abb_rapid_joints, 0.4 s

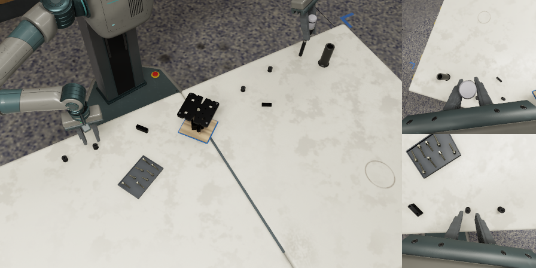R joints 76 71 -74 127 -92 95 -106, 457 -374 819, 0 0 -100, -32 -95 0, 36. L joints 104 62 -81 94 -96 97 -134, 659 472 1029, 33 8 -94, 26 -97 1, 33. Torso joints 569. Base. Camera 1322 -527 2128, -42 32 -85, 59 81 1
T_ROB_R: MoveAbsJ [76.1,70.8,-74.2,127.2,-91.9,94.6,-105.6], vmax, fine, tool0;
T_ROB_R: g_MoveTo 35.9;
T_ROB_L: MoveAbsJ [104.3,61.5,-80.6,93.8,-96.2,97.3,-134.3], vmax, fine, tool0;
T_ROB_L: g_MoveTo 32.8;
Set_torso [569.2];
Set_base [0.0,0.0,0.0];

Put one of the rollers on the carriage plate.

T_ROB_R: MoveAbsJ [76.0,70.7,-74.4,127.1,-92.1,94.5,-105.6], vmax, fine, tool0;
T_ROB_L: MoveAbsJ [103.9,65.0,-81.2,81.2,-99.5,95.1,-145.9], vmax, fine, tool0;
T_ROB_L: g_MoveTo 18.3;
Set_torso [570.5];
